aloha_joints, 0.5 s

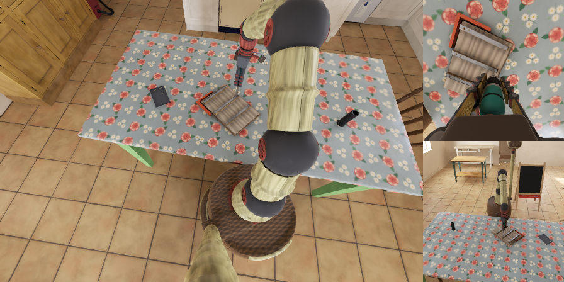R joints 18 19 27 80 1 54 -68, 624 -189 927, 0 1 -100, 76 -65 0, 34. Torso joints 155. Base. Camera 35 170 1623, 38 -13 -92, -31 -95 0
[0.312, 0.338, 0.468, 1.403, 0.011, 0.939, -1.181, 0.25, 0.155, 0.000, 0.000, 0.000]

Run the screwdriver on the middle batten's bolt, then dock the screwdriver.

[0.312, 0.337, 0.467, 1.403, 0.011, 0.941, -1.181, 0.01, 0.155, 0.000, 0.000, 0.000]
